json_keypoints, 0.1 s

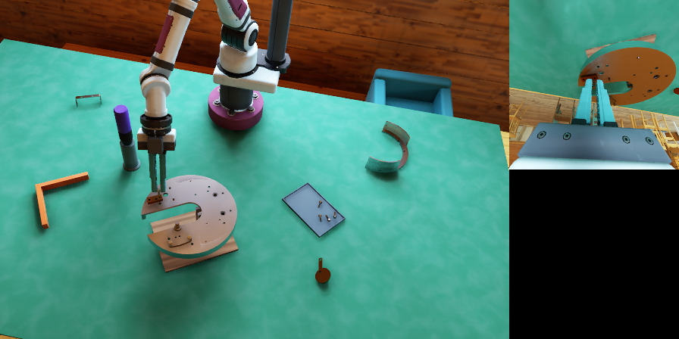R 436 -99 141, 44 9 -89, -21 98 0, 8. Camera 1067 175 1042, -63 -6 -77, -18 98 7
{"arm": {"points": [383.6, -110.2, 248.4, 439.4, -112.7, 141.3, 433.4, -85.2, 141.2]}}

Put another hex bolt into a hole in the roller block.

{"arm": {"points": [384.2, -109.3, 247.2, 439.6, -107.9, 140.3, 435.3, -88.4, 140.2]}}
